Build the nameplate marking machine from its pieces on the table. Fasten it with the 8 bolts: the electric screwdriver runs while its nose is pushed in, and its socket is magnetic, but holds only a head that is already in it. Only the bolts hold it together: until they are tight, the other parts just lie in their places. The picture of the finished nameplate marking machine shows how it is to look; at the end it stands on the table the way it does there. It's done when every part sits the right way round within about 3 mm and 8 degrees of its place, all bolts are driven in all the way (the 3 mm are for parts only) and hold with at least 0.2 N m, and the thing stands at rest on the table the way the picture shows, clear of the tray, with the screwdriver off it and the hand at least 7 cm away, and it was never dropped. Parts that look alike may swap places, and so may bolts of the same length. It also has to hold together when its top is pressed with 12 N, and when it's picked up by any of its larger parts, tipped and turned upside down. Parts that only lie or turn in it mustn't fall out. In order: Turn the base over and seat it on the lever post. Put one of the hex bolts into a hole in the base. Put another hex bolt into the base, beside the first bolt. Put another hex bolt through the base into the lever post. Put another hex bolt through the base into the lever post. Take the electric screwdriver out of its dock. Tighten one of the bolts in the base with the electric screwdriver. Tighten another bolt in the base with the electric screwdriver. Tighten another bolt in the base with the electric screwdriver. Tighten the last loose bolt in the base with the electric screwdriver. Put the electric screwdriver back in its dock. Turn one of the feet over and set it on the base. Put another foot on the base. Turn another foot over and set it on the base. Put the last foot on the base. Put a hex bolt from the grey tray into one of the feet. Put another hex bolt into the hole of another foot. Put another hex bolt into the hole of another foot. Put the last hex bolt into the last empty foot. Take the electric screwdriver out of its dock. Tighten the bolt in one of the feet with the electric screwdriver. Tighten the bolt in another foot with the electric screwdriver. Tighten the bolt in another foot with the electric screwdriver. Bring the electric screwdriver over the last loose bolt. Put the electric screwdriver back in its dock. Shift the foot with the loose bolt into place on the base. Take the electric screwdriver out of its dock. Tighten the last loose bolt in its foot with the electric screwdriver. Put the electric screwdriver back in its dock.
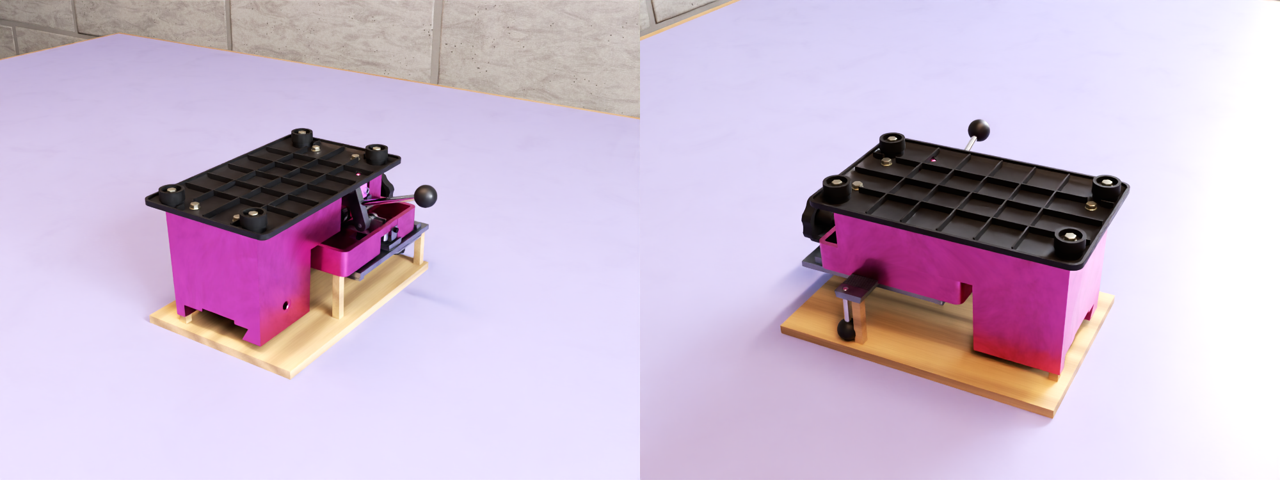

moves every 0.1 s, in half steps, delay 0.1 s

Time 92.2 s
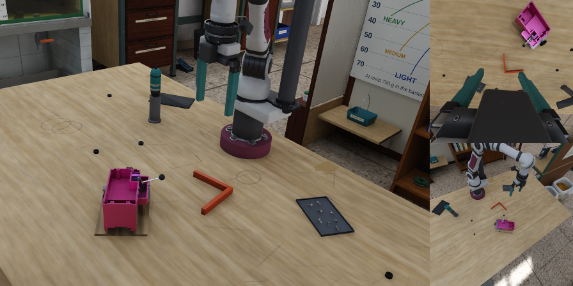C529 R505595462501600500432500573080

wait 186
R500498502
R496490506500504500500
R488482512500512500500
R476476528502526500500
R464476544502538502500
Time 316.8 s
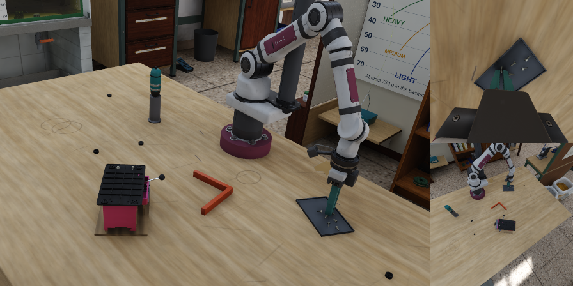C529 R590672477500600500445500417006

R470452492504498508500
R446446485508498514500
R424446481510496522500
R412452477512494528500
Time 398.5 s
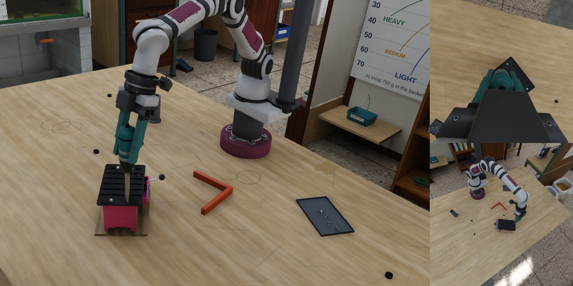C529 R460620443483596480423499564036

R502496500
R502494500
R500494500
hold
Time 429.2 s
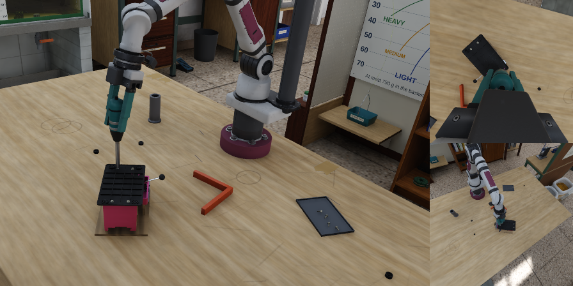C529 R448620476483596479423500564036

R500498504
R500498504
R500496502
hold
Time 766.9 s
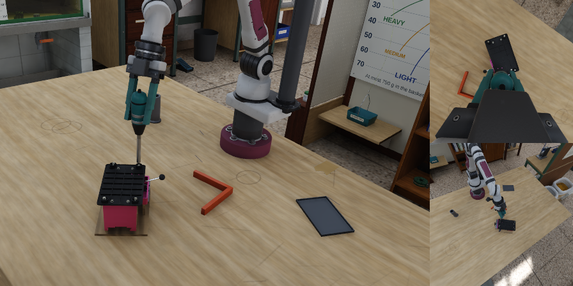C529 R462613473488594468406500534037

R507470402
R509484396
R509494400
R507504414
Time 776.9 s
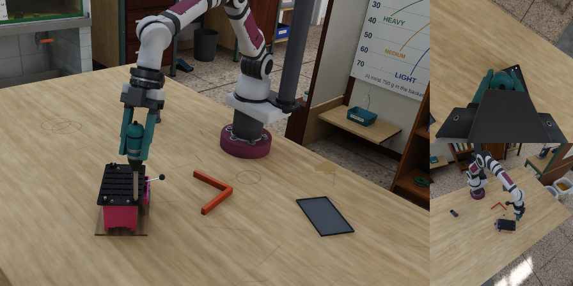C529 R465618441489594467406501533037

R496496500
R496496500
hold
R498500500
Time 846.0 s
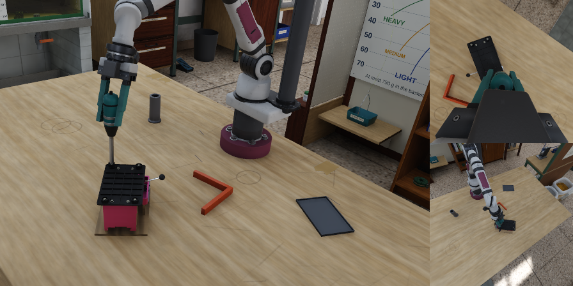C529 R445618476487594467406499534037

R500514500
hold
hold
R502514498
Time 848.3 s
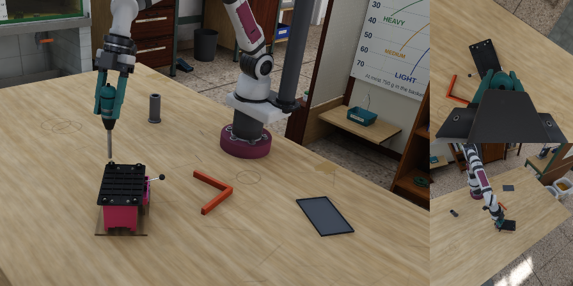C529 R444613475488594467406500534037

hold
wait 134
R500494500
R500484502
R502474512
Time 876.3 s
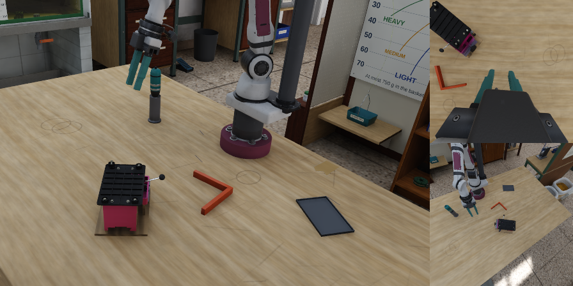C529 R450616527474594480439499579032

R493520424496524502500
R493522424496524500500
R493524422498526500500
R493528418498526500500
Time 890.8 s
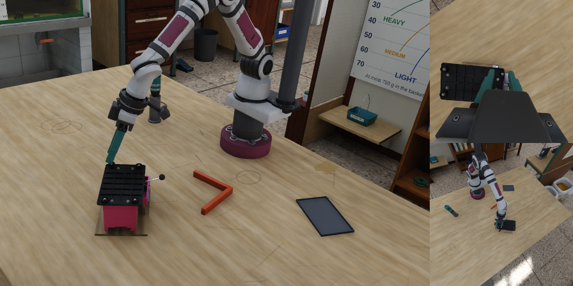C529 R444643479466594497490500600031

R500512502
R500512502
R500510502
R500510502
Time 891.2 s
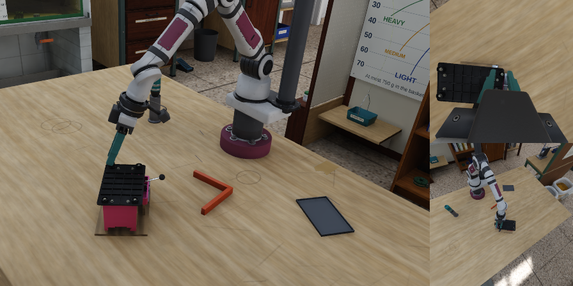C529 R444646479466594497490500600026

R500508502
R500508500
R500506500
R500504500
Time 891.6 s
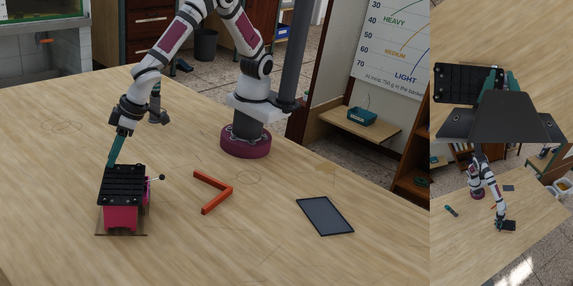C529 R444647479466594497490500600026

R500504500
hold
hold
R500500502500502500474
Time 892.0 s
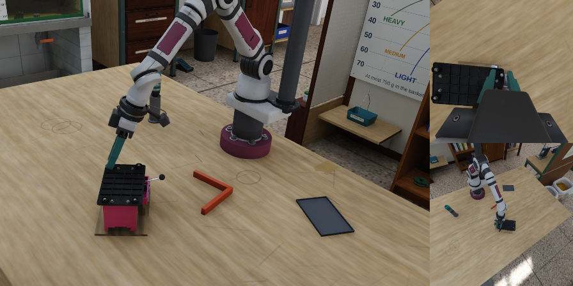C529 R444648479466594497490500600026

hold
hold
hold
hold
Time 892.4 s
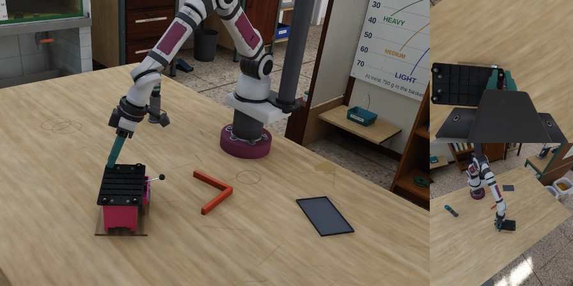C529 R444648479466594497491500600016

hold
hold
hold
hold
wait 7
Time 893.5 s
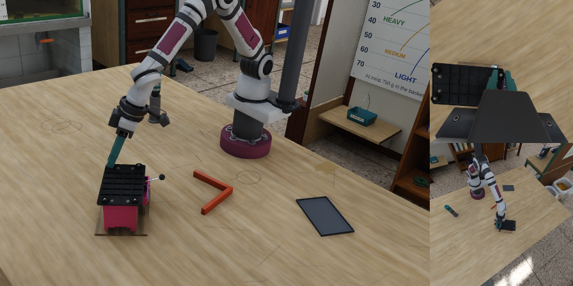C529 R444648479466594497491500600016

hold
hold
hold
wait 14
R500498500
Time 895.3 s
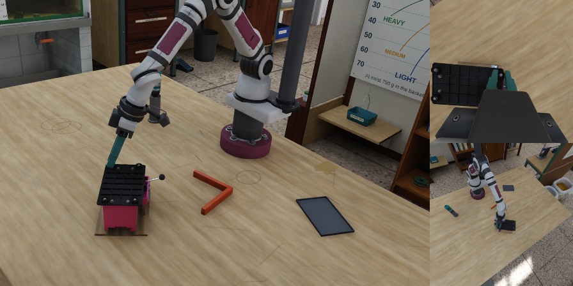C529 R444648479466594497491500600016

R500496500
R500492500
R500492498
R500492498
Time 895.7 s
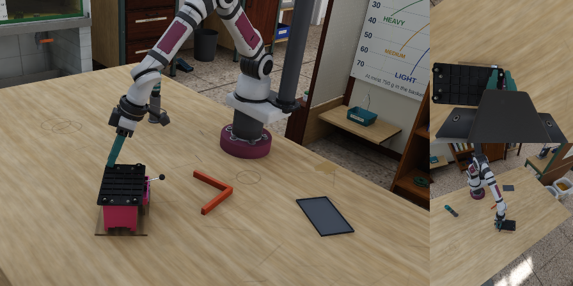C529 R444647479466594497491500600016

R500494500
R500496500
R502498496
hold
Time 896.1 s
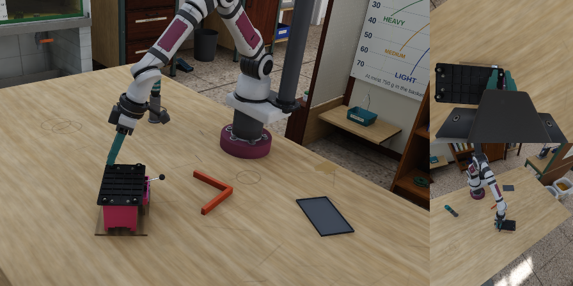C529 R444646479466594497491500600016

R502500494
hold
R502502496
hold
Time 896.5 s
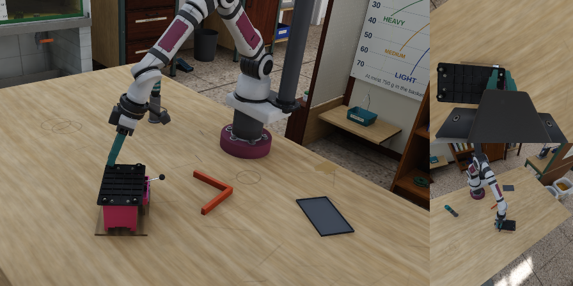C529 R445646478466594497491500600016

hold
R500502500
hold
R500504500
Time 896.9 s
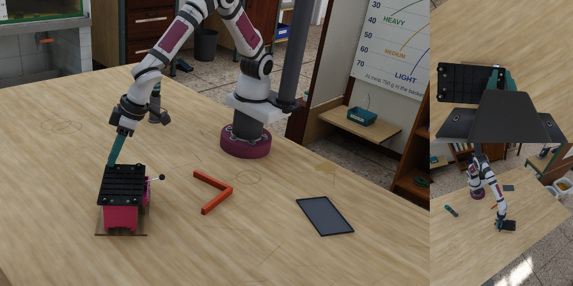C529 R445647478466594497491500600016

R500504500
R500504500
R500504500
R500504500
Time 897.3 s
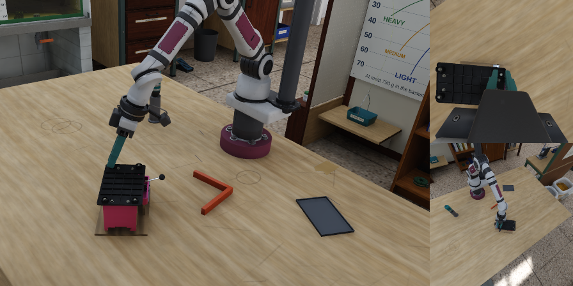C529 R445647478466594497491500600016

hold
R500502500
hold
hold
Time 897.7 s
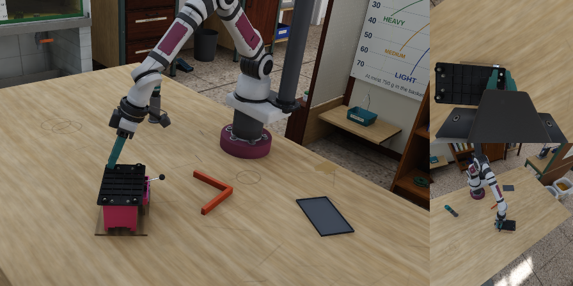C529 R445648478466594497491500600016

R500500502
hold
R500500500
hold
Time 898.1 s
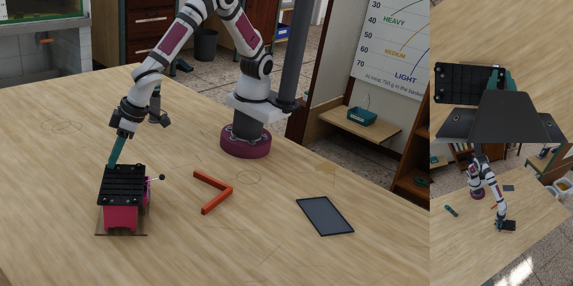C529 R445648478466594497491500600016

hold
hold
hold
hold
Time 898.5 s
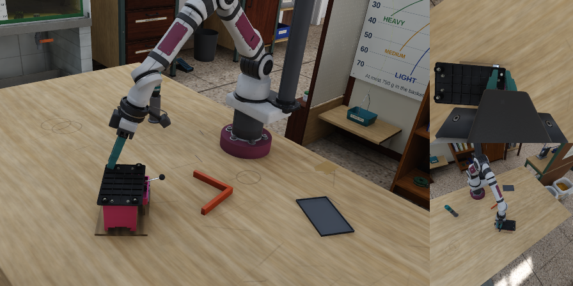C529 R445648478466594497491500600016

hold
hold
hold
hold
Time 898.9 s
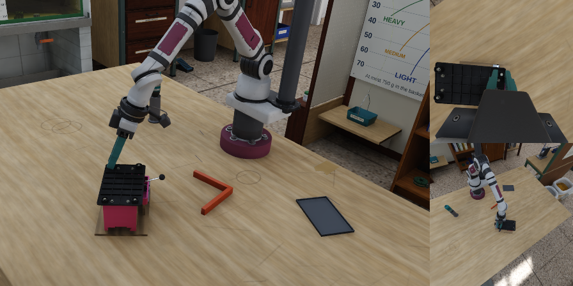C529 R445648478466594497491500600016

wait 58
R500500498
hold
R500502500
hold
hold
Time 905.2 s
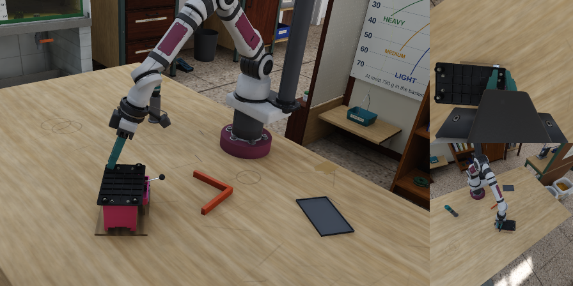C529 R445648478466594497491500600016

hold
hold
hold
hold
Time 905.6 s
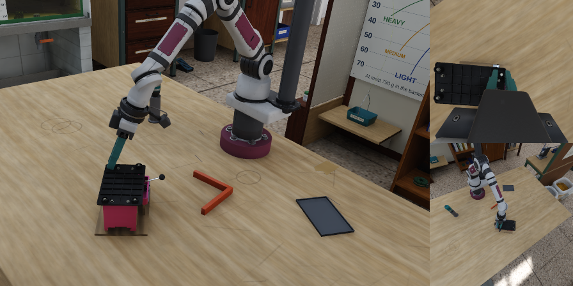C529 R445648478466594497491500600016

hold
R500500500500500500514
R500500498500500500505
hold
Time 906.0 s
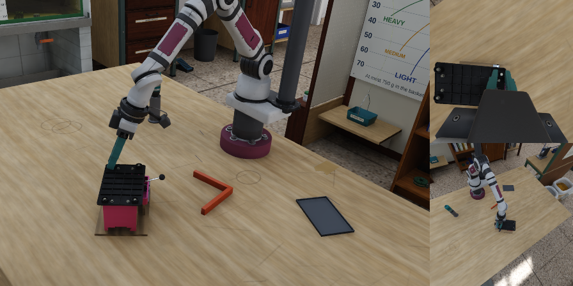C529 R445648478466594497491500600018

hold
hold
hold
hold
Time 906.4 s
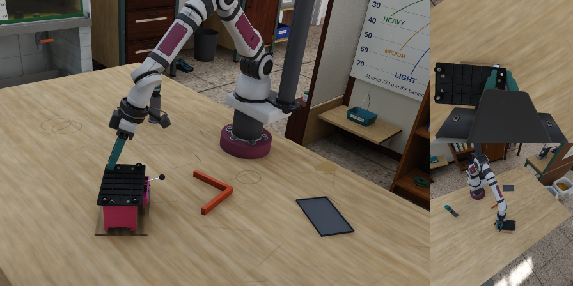C529 R445648478466594497491500600021

hold
hold
hold
hold
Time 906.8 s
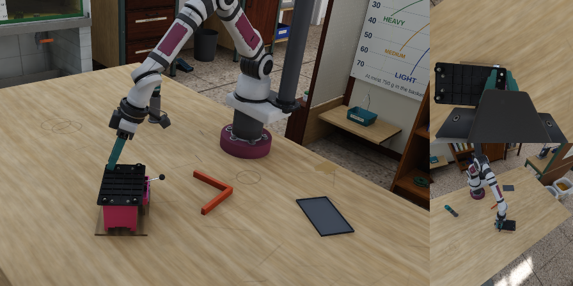C529 R445648478466594497491500600021

hold
hold
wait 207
R500492500
R502480502
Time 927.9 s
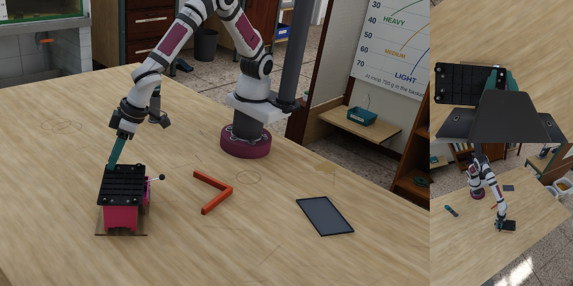C529 R445648478466594497491500600021

R502464510500498500500
R504444526
R505434550500496500500
R507440576502494498500
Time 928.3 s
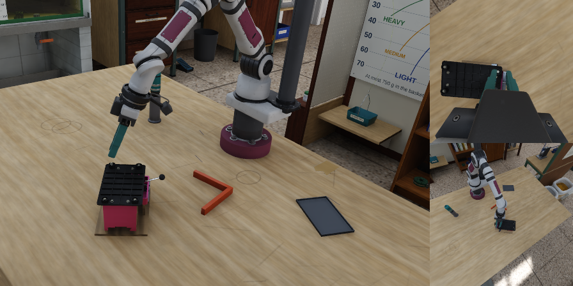C529 R445639481466594496490500599021

R509450594502494498539
R511458602502494498500
R513462604502494496500
R511466606504494496500
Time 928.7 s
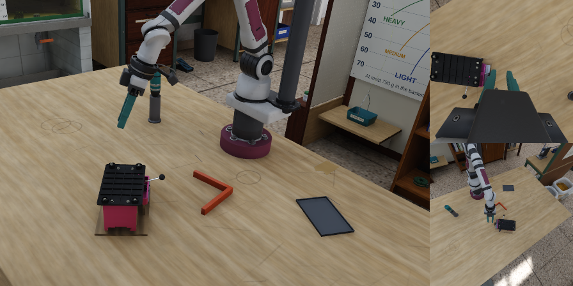C529 R448628501467594494484501599030

R511470608504494496500
R511476612504492498500
R511476614504492498500
R513474612504494496500
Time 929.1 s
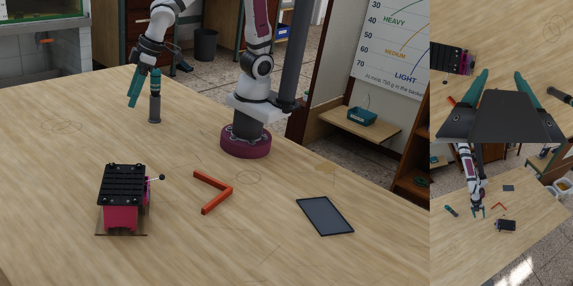C529 R450622524469595492478501598060

R513478612504494496500
R511484614506494496500
R509488614506494496500
R509490612504492496500
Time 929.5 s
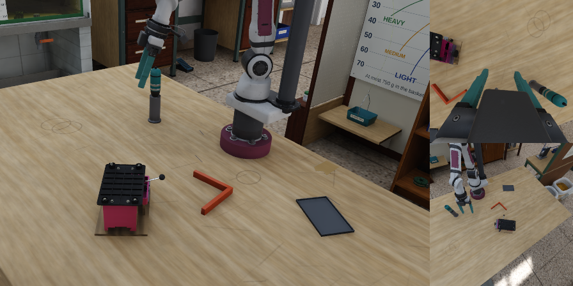C529 R453618547472595491473501596060

R509490614504492498500
R507490614504494498500
R507494612506494496500
R509498610506494496500
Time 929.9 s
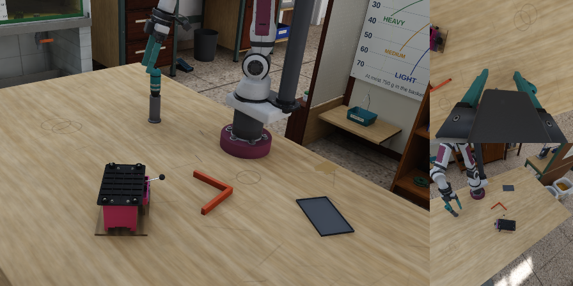C529 R455615570473596490467501595060

R509504600504494496500
R509512584504494498500
R507518564504496498500
R506520544
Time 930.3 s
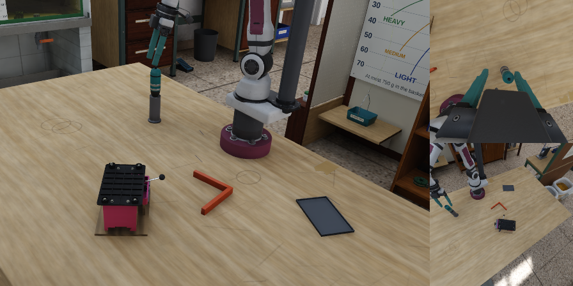C529 R457617589475596489463501593060

R504520526
R502516512
R502510506
hold
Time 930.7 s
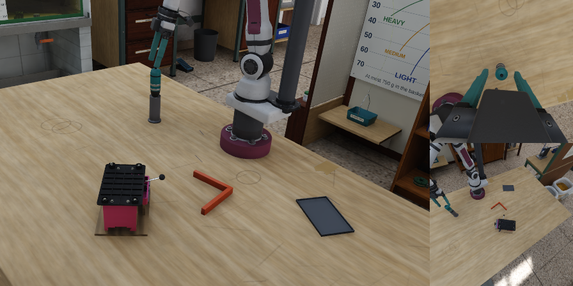C529 R457620593476597490463500593060

hold
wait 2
R500500500500498500500
hold
hold
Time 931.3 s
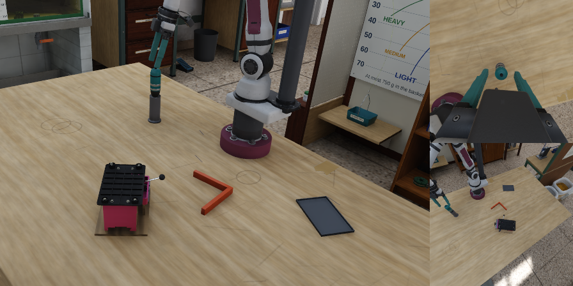C529 R458620594476597490462500593060

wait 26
R498502500
R498512500
R498524500
R498544500
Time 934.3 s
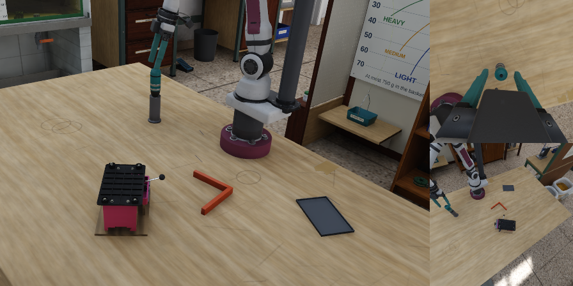C529 R457622594476597490462500592060

R498560502
R500566502
R502564500
R502552500
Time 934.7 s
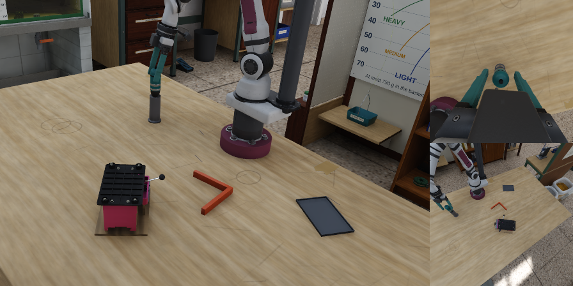C529 R457635594476597490462500592060

R502536500
R502524500
R502518502
hold
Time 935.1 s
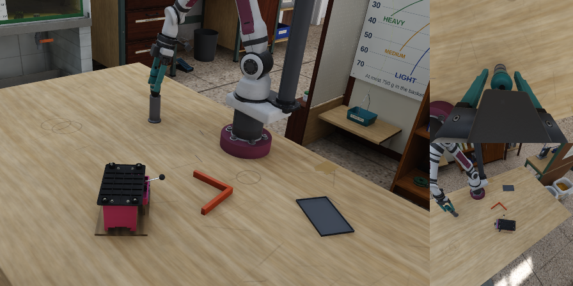C529 R457642594476597490462500592060

R500502500
R498500500500500500460
R500500500500500500460
R500500500500500500460
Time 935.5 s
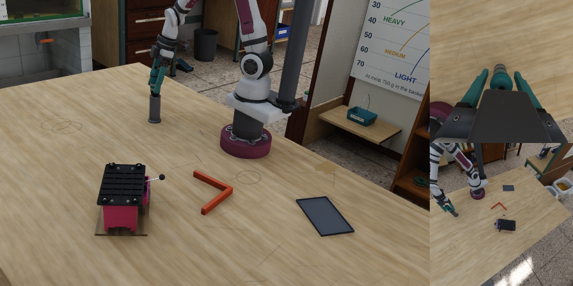C529 R457643594476597490462500592054

R500500500500500500460
R498500502502500500464
hold
hold
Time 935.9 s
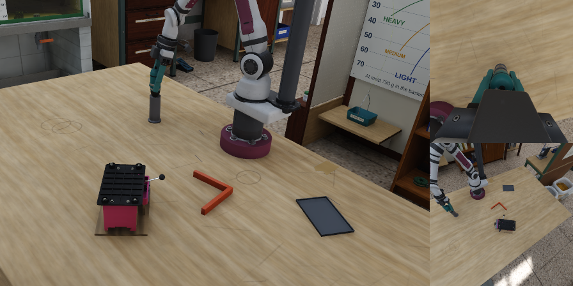C529 R458643594476597490462500593036

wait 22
R498494502
R498484502
R498464500
R500436498
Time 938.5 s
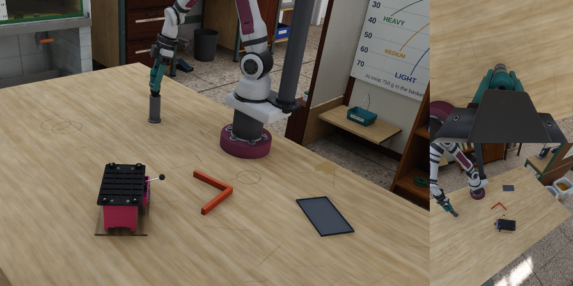C529 R457642594476597491462500593036

R500414500
R500400500
R498398492
R496400472
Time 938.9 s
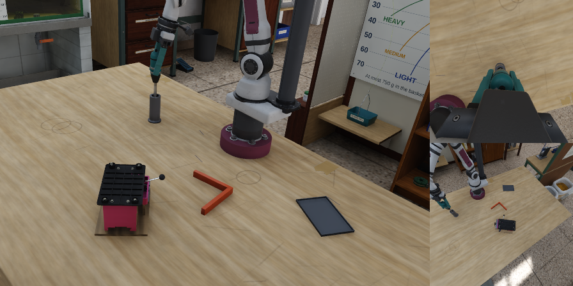C529 R458625594476597491462499593036

R495414448498498500500
R493440422498496500500
R491462402498496500500
R489476392498496500500
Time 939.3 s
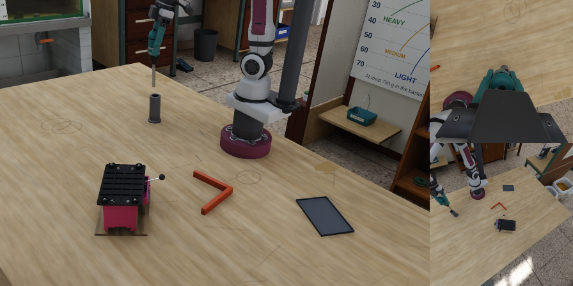C529 R456608584476597491461499592036

R485482390
R485486388496496502500
R485490390496494502500
R487492390
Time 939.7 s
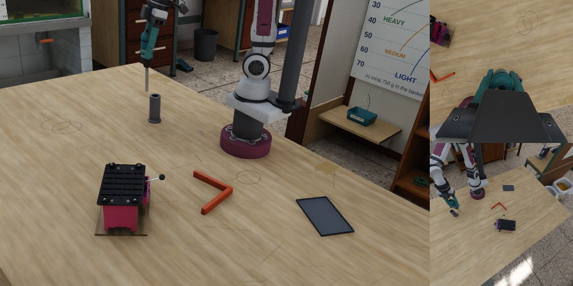C529 R453604561477597491459499591036

R489494388496496500500
R489494386496494500500
R487494386
R487496388498496500500
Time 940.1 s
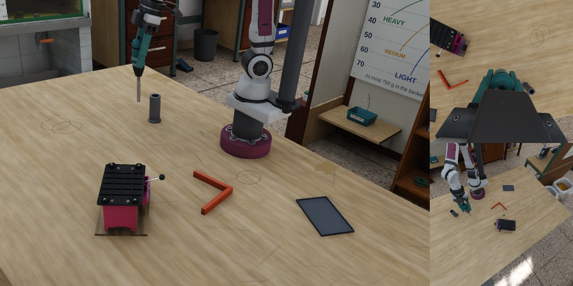C529 R451603538477597490456499590036

R487500388498496500500
R485502386496494500500
R485504384
R485506386496496502500
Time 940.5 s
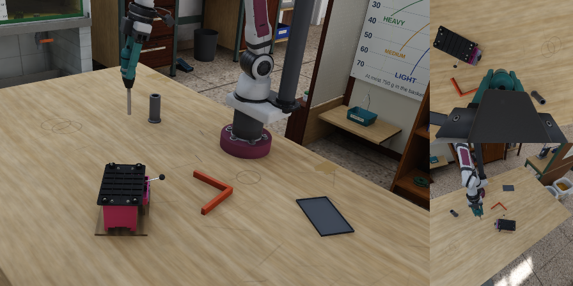C529 R447603515478597490454499589036

R485512388498496502500
R487516392498494500500
R487520404
R491520418
